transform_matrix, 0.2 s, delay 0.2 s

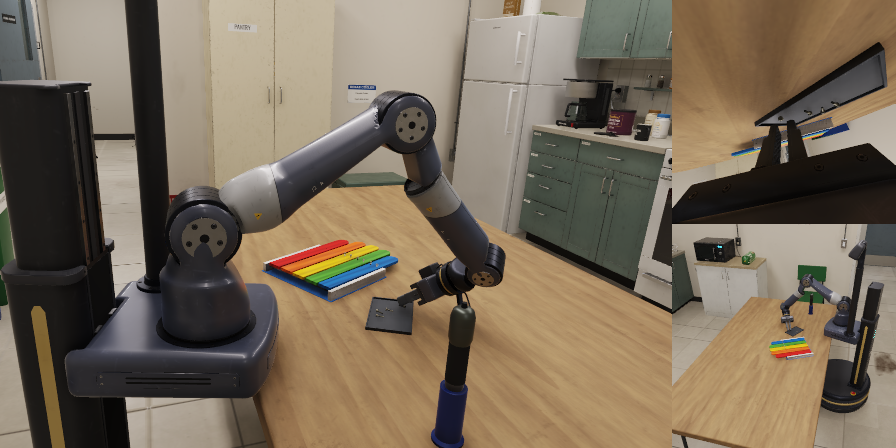R 451 248 27, -55 57 -61, -73 -69 1, 12. Base. Camera 234 -770 522, 5 95 -30, 100 -4 4
matrix: 0.414 -0.728 -0.547 0.451 -0.455 -0.686 0.568 0.248 -0.789 0.013 -0.615 0.027; gripper: 0.012
base: 0.000 0.000 0.000

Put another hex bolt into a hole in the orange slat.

matrix: 0.415 -0.727 -0.547 0.451 -0.455 -0.686 0.568 0.247 -0.788 0.013 -0.615 0.017
